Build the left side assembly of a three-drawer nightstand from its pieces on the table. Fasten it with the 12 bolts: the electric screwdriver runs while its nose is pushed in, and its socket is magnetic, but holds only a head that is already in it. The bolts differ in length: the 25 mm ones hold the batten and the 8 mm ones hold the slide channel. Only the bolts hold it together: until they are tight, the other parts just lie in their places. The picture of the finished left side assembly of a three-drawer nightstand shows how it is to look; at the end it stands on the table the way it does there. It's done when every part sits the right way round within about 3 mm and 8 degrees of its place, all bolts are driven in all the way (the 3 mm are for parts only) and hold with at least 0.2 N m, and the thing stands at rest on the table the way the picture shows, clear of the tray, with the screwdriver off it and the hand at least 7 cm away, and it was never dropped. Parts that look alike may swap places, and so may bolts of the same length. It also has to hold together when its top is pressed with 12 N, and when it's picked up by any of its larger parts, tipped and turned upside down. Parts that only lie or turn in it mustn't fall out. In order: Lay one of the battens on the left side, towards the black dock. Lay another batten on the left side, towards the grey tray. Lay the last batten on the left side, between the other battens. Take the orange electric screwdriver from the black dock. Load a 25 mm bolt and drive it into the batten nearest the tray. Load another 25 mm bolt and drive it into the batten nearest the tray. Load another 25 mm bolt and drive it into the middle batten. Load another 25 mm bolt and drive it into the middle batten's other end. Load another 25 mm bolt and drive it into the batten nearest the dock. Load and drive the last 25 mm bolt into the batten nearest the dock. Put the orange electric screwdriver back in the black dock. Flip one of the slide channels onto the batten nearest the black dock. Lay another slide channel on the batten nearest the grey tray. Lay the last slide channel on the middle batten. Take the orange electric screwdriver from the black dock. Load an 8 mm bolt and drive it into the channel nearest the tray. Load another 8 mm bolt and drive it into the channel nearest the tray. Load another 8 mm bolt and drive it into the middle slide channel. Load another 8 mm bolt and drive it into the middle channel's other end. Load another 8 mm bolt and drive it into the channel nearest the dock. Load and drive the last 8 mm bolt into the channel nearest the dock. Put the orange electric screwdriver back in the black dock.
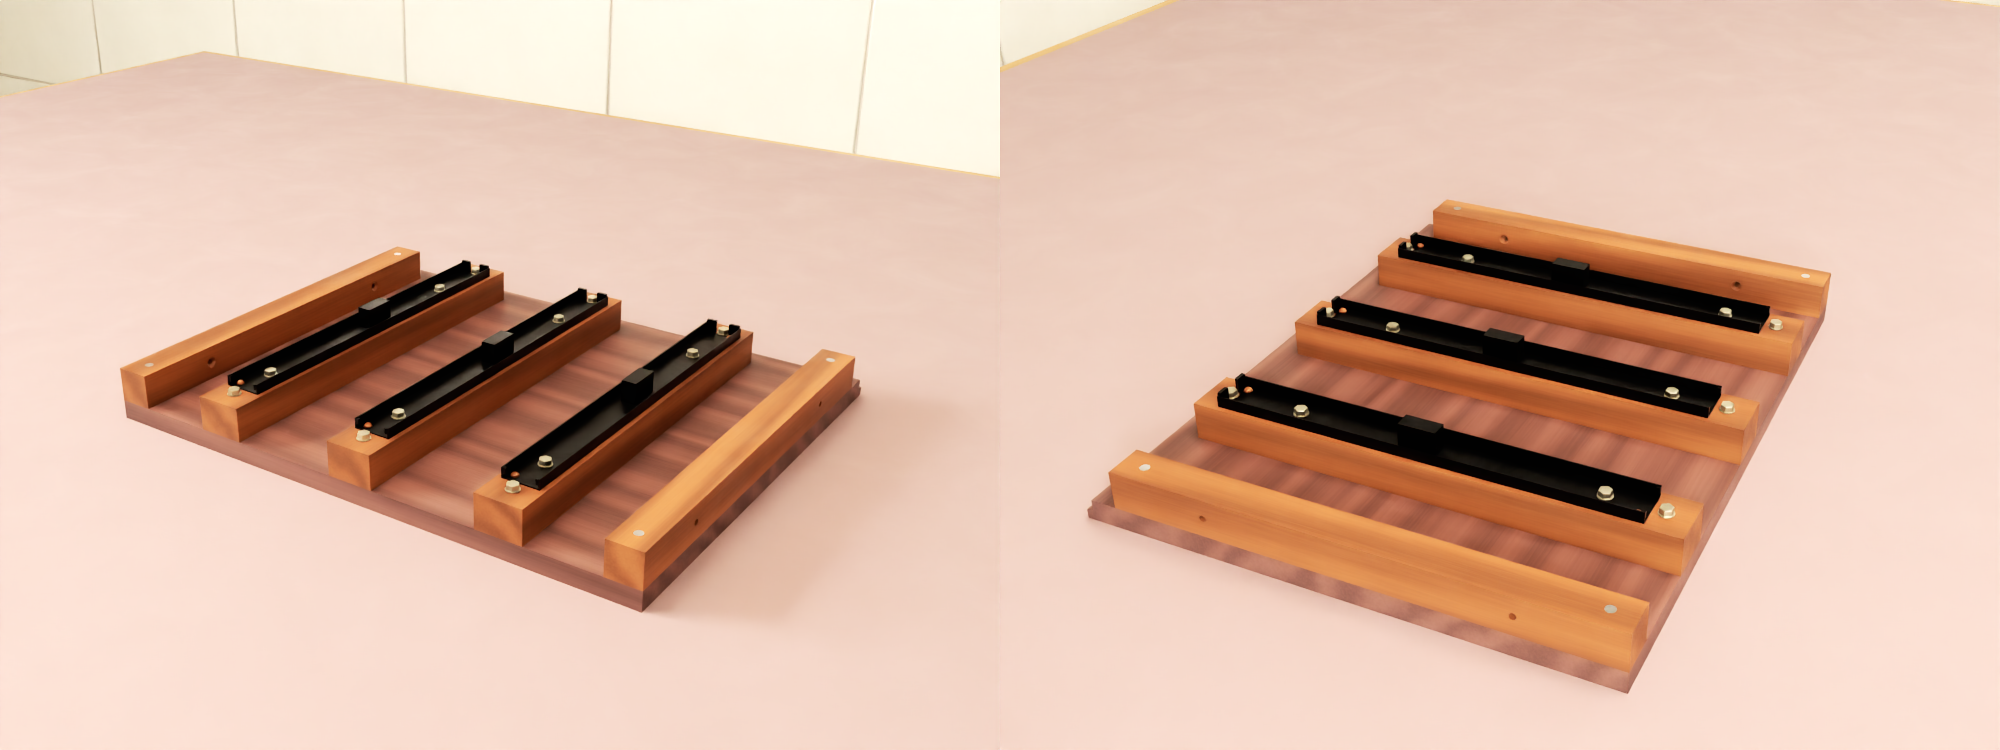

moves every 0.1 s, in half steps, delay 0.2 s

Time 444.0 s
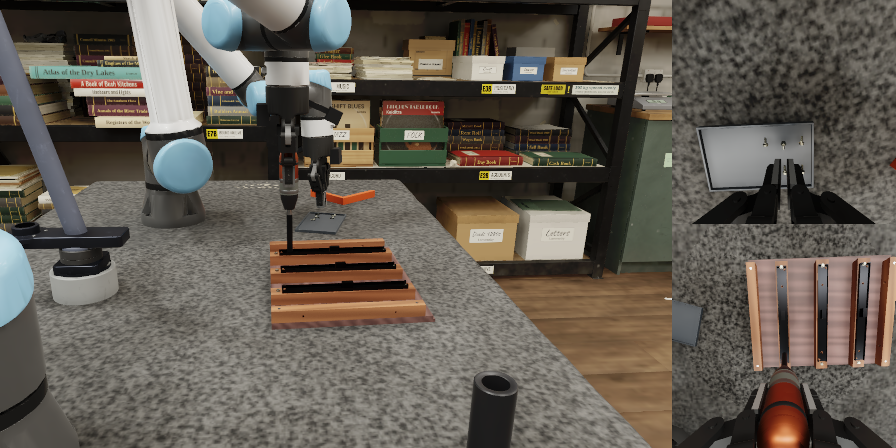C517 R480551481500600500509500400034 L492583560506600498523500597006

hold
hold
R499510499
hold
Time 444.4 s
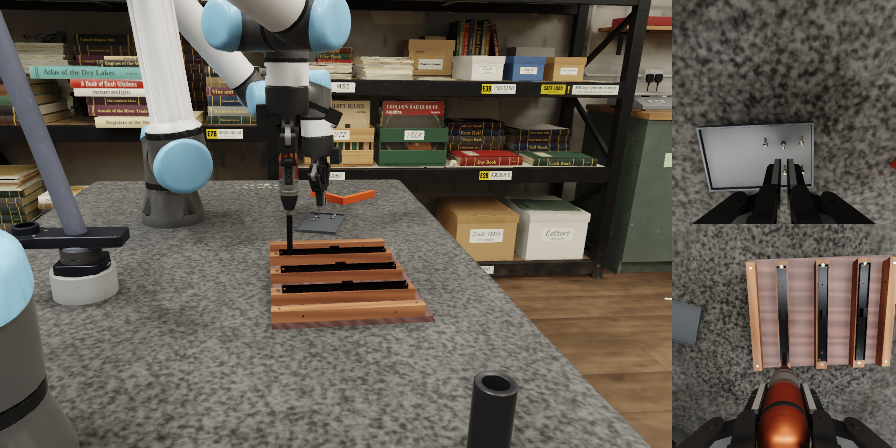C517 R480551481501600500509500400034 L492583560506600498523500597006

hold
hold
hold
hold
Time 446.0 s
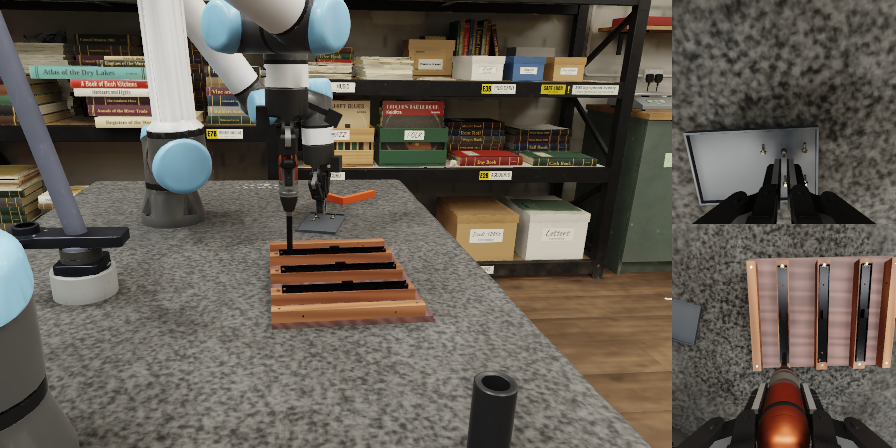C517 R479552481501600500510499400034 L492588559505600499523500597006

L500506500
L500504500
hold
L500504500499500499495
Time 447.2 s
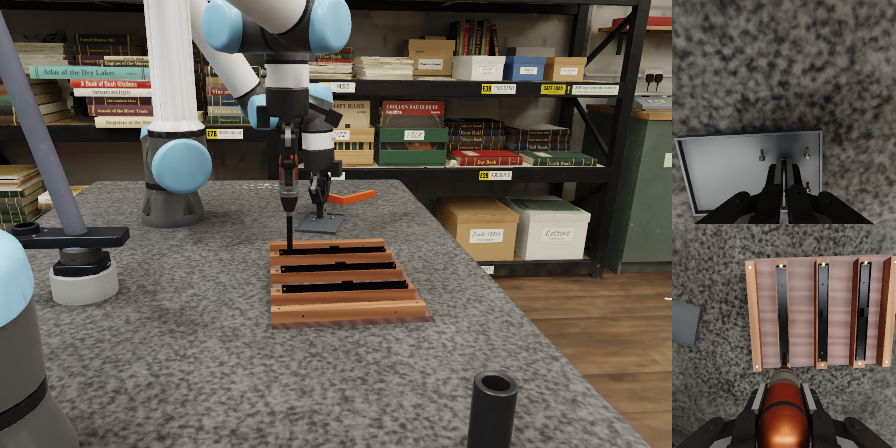C517 R480552481500600499509499400034 L493590559505600499524500597002

hold
hold
hold
hold
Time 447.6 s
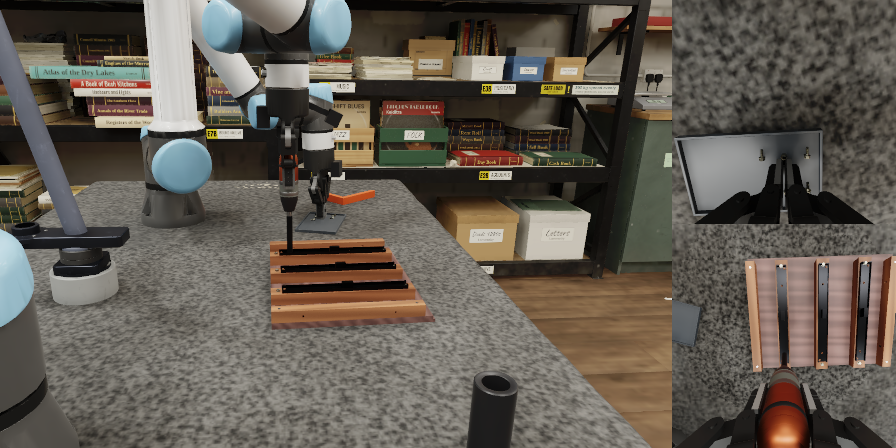C517 R480552481500600499509499400034 L493590559505600499524500597002

R499508499500498500500 L500502500
R500502500500494500500 L500492500
R501492501500492500500 L500480500
R501472501500494500500 L500464500
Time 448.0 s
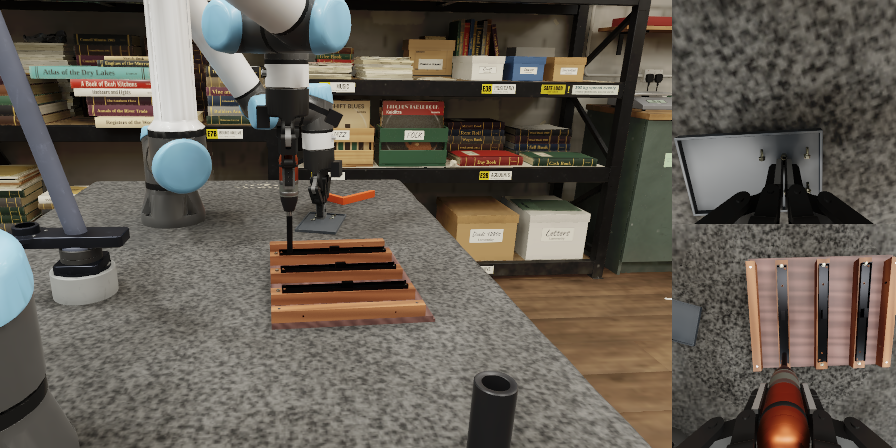C517 R480552481501600499510499400034 L492590559505600499524500597002

R500460500 L500456500
R500464500 L500464500
L500478500
hold
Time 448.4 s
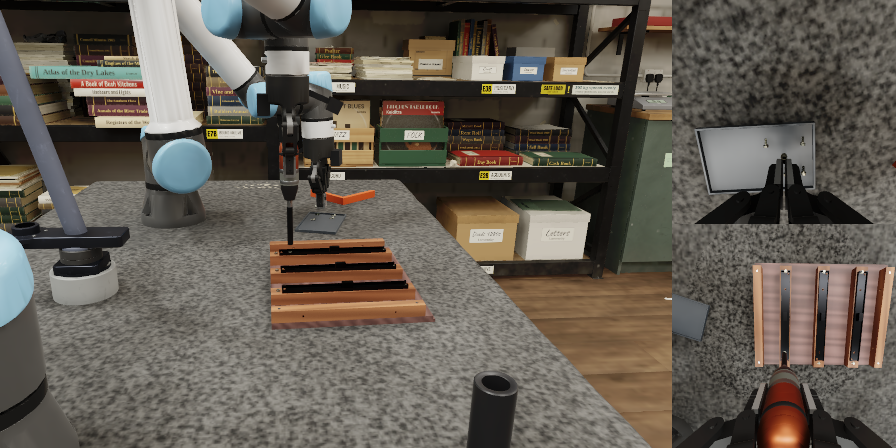C517 R480547481501600500513499401034 L493584559505600499524500597002

hold
L500500500
hold
hold
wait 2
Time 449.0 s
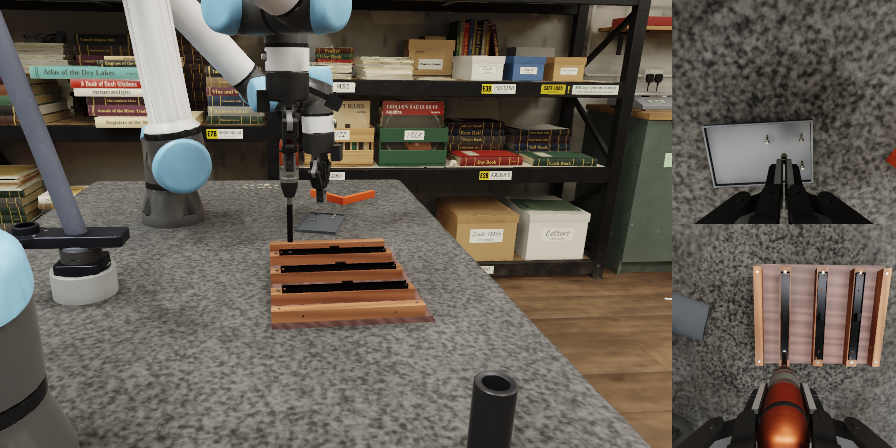C517 R480545481500600499513499401034 L493581559505600499524500597002

R501492501 L503496497496496502500
R503484503 L505492491492490506500
R512470511 L510482483482480514500
R525456526500502500500 L519472474471466523500
R539448541 L524464465463456531500
R549446553500502500500 L526460456461450540500
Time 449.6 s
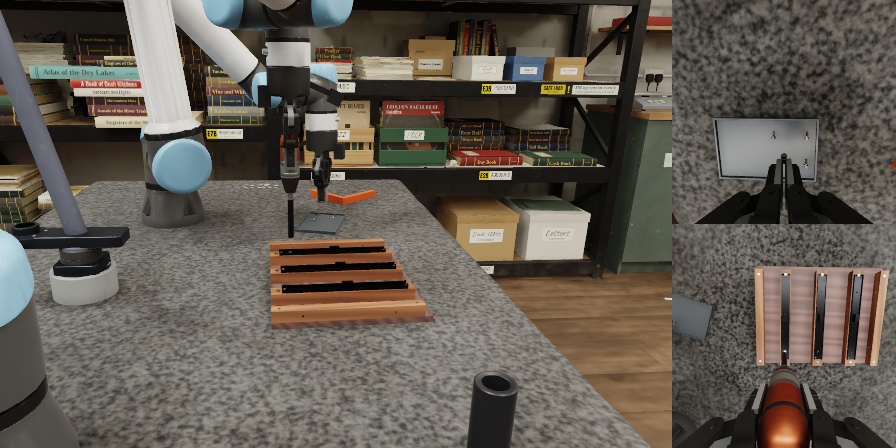C517 R481542482501600499513499401034 L494579557501600493516507598002

R557456560500502500500 L532464450460448547500
R561470566500504500500 L536474449460450553500
R563484568 L537484447463454556500
R564488566 L538492443466456561500
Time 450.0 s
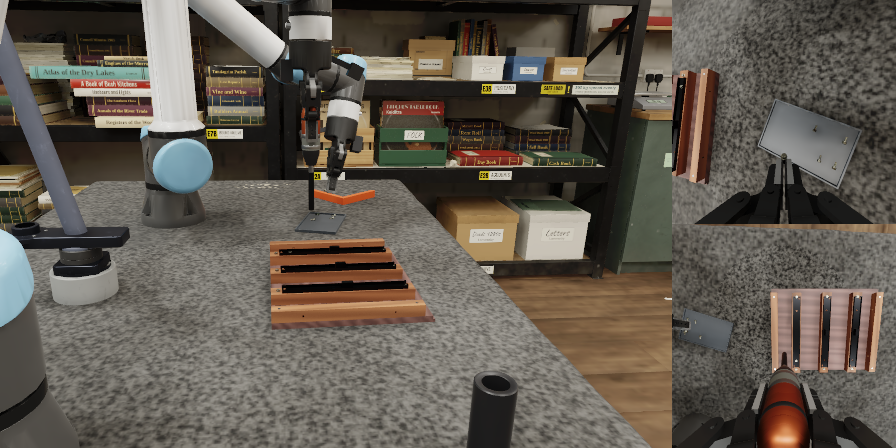C517 R491531493501600499512499401034 L500571548482591464476532592002

R557492560501502501500 L540496441469458564500
R549494550 L541496443471462568500
R534496537501502499500 L540496441473468568500
R522496523 L535498437476472570500
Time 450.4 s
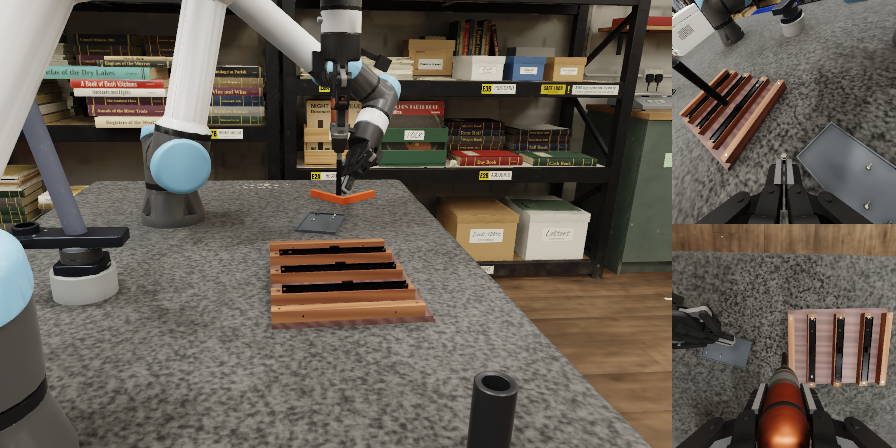C517 R502529505500600499510499401034 L507568538466571439439533572002

R510496512 L518504435481480556500
R504498504 L494512438487490532500
R501498501 L483514450494496513500
L484512467
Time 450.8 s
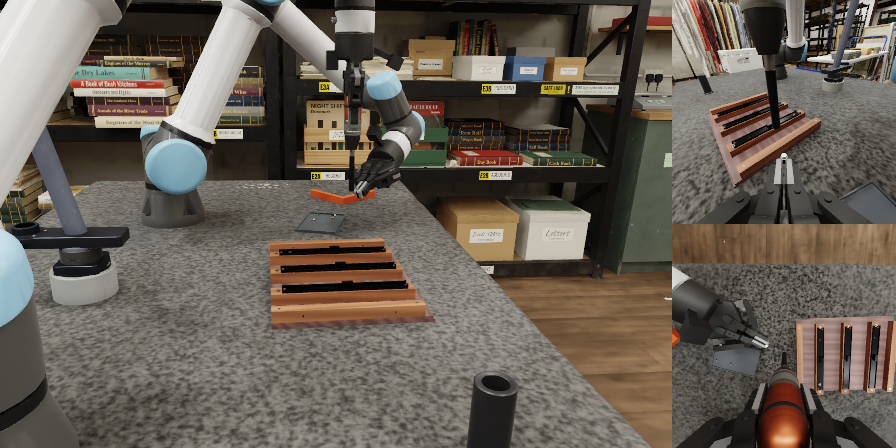C517 R509528513500600499509499400034 L514568523453536419414503551002

L489506482
hold
hold
hold
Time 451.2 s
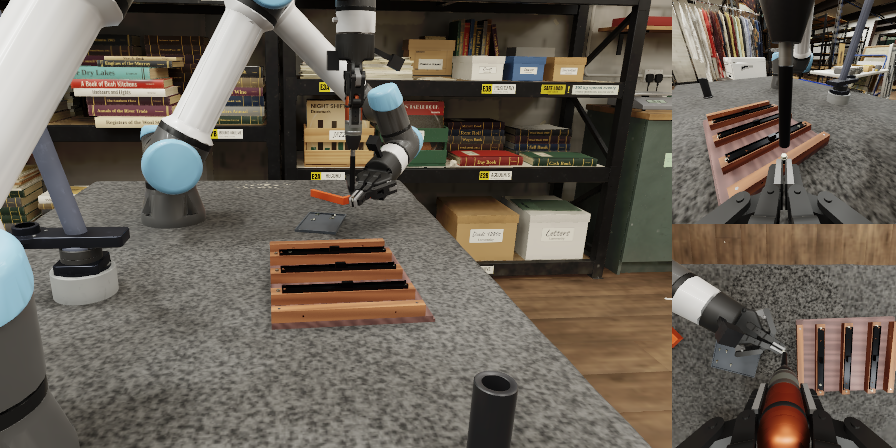C517 R509528513500600499509499400034 L511570515453531417413500550002

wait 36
R501502501
R503508503
R503510503
R501508501
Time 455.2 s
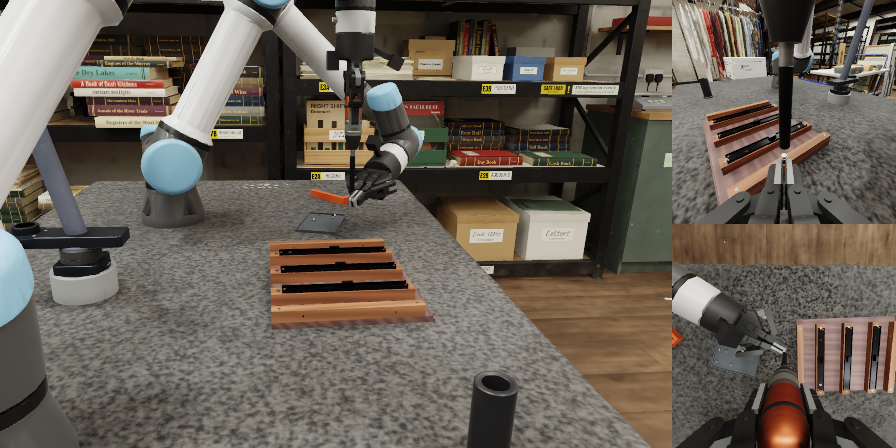C517 R509528513500600499509499400034 L511570515453531417413500549002

R500506500
R500506500500498500500
R500502500500486500500
R499502499500472500500
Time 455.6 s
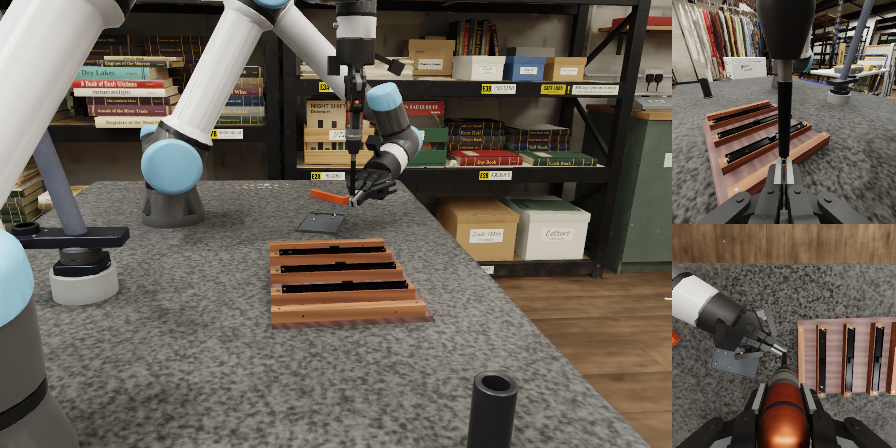C517 R510531513500600499509499400034 L511570515453531417413500549002

R499500499500464500500
R500500500500462500500
R500500500500462500500
R500500500500462500500
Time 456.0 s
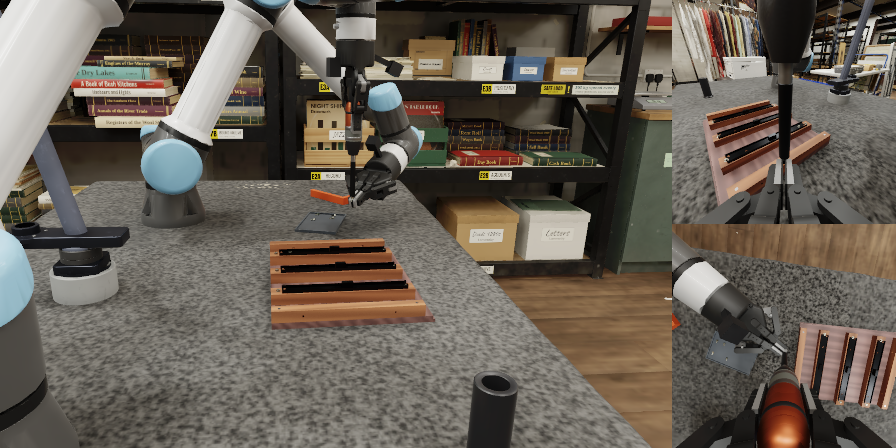C517 R509531513500600499527499404034 L511570515453531417413500550002

R500500500500462500500
R500500500500464500500
R500500500500486500500
R500500500500512500500
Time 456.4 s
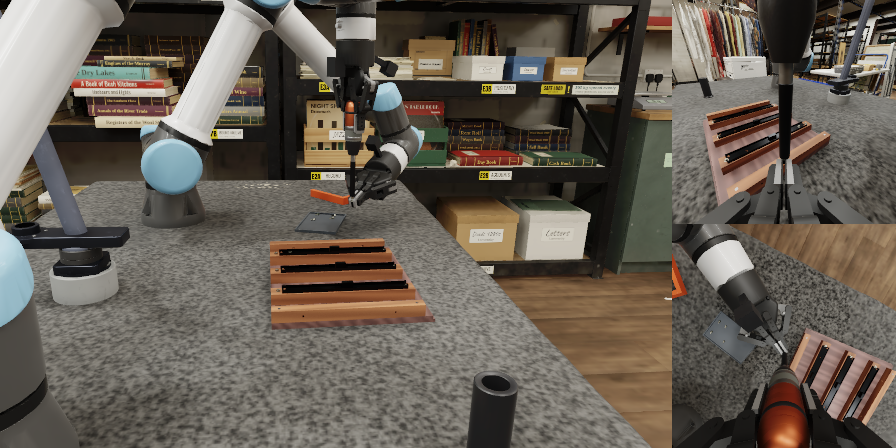C517 R509531513500600499550499413034 L511570515453531417413500549002

R500498500500516500500
hold
hold
hold
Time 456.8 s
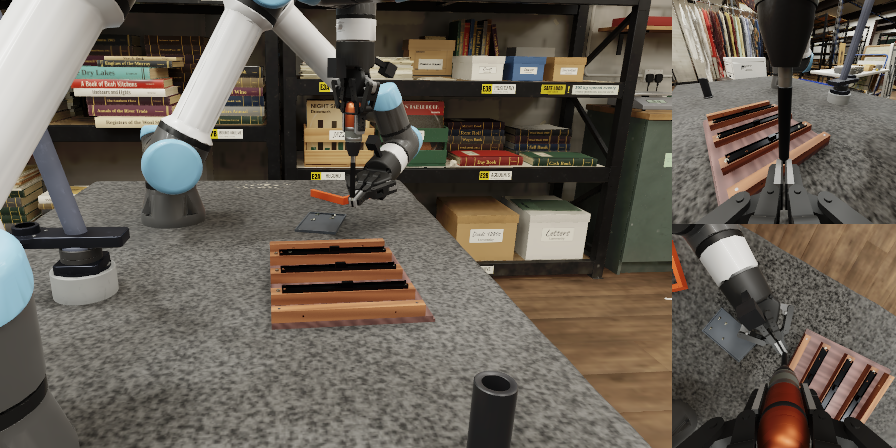C517 R510532513500600499554499416034 L511570515453531417413500550002

hold
R500498500
R500500500
hold
R500496500
R500494500
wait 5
R500498500
hold
R500500500
L500500500501500499514
L500502500500500500509
hold
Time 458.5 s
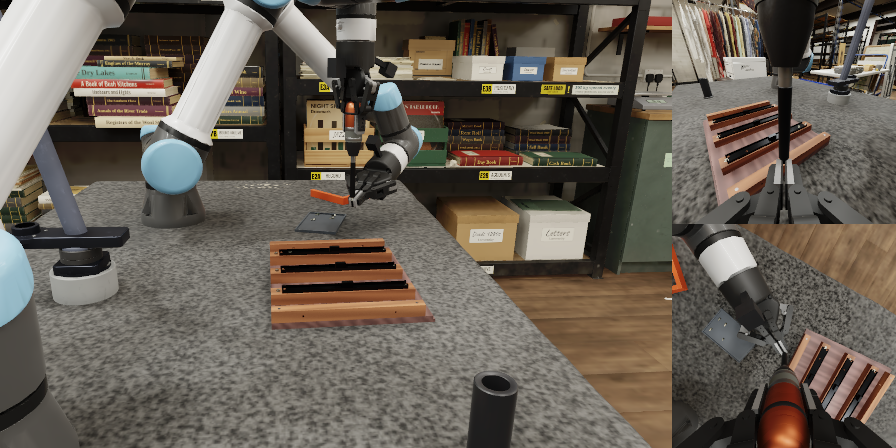C517 R510532513500600499553499415034 L511570515453531417413500549002

hold
hold
hold
hold
hold
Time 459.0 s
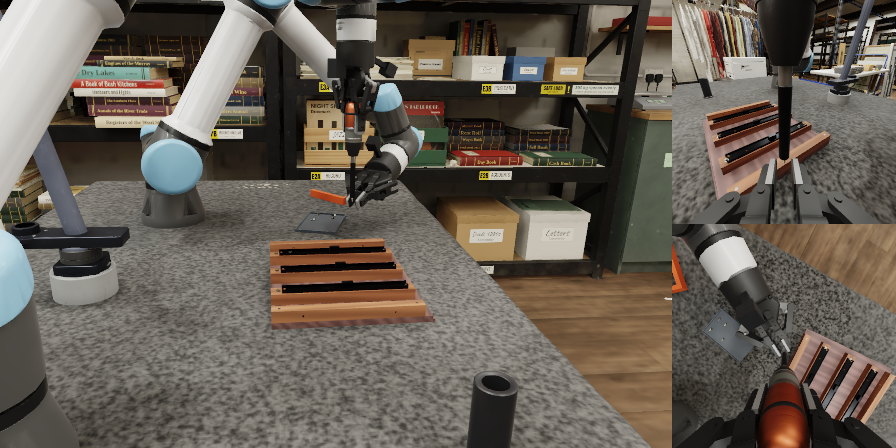C517 R510532513500600499553499415034 L511570515453531417413500550015

hold
hold
hold
hold
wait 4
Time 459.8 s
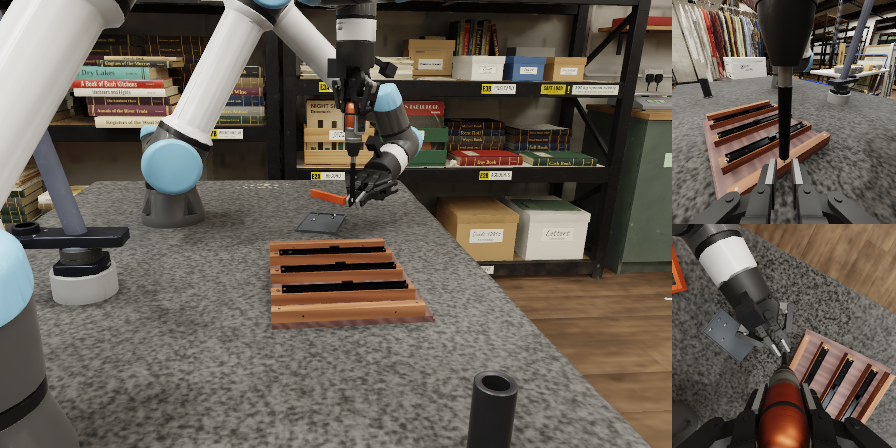C517 R510532513500600499553499415034 L511570515453531417413500550015

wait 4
L503498503
L508494512
L513490528504498501500
L516488547513496506500
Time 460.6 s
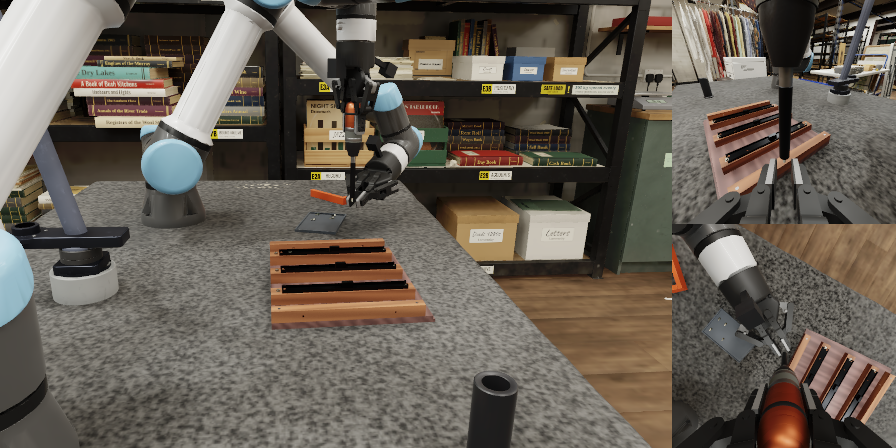C517 R510532513500600499553499415034 L512570516453531417413500550015

R500500494501502499500 L507490558529492516500
R504504484500508500500 L484498553548484525500
R508508464500516500500 L467504543561478531493
R513518439500526500500 L459508539565472532500
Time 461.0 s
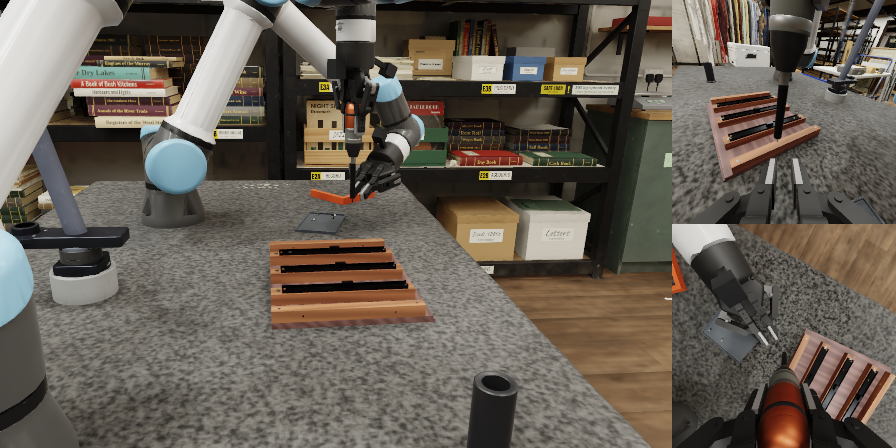C517 R509532512500600499552499415034 L513568526454539420411486544015

R516524420500532500500 L458508540566468528500
R520528410500538500500 L458508540568466527500
R517530416500538500500 L458508540566462525500
R514532431500534500500 L458508540565458521500
